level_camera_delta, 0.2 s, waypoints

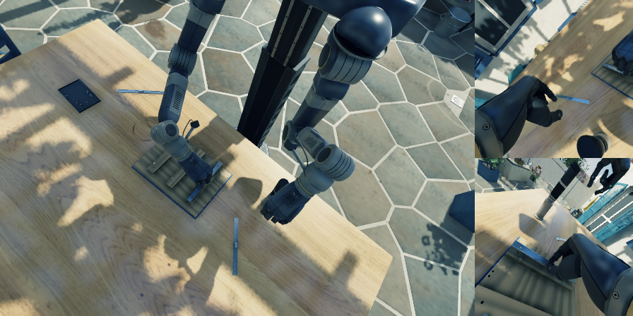R 25 854 310, 20 97 -15, 78 -25 -58, 0, tips 15 37 125, 16 55 126, 7 44 66, -10 42 59, -21 41 54. L 211 674 166, 0 100 0, 76 0 65, 11, tips 15 -29 125, 16 -65 125, 7 -44 74, -10 -41 66, -21 -39 59. Base. Camera 907, 15 89 42, 99 -17 0

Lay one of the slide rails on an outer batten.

R499504500500500500500t501509497i501490497m500500500r500500500l500500500 L500499500500500500501i500500500m500500500r500500500l500500500 B500500500
